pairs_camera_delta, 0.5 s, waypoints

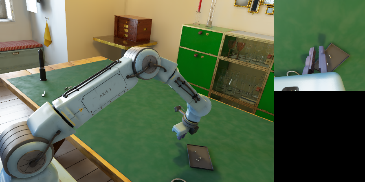R 206 204 977, -22 77 60, 78 -23 58, 11. Base. Camera 640, 8 -91 -42

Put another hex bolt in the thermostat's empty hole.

position x=+70 y=+36 z=-22 rotation rx=+3.3 ry=-11.1 rz=+0.2 | base forward=+0 left=+0 turn_left=+0.0
